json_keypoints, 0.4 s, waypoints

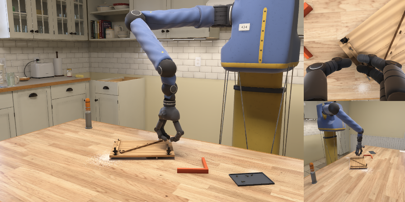R 690 -256 72, -1 0 -100, -13 -99 0, 12, tips 0 -18 159, 15 16 160, -15 17 160. Base. Camera 1845 361 523, -83 -52 -19, -53 85 0
{"arm": {"points": [690.8, -256.4, 192.3, 692.1, -240.5, 72.4, 688.0, -272.2, 72.4], "thumb": [0.0, -18.3, 158.9], "index": [15.2, 15.8, 159.8], "middle": [-15.2, 16.7, 160.1]}, "base": [0.0, 0.0, 0.000]}

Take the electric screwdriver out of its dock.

{"arm": {"points": [691.0, -257.5, 191.9, 692.3, -241.3, 71.9, 688.2, -273.2, 71.9], "thumb": [0.0, -18.2, 158.9], "index": [15.2, 16.1, 159.9], "middle": [-15.2, 17.4, 159.9]}, "base": [-7.6, -35.6, 0.023]}
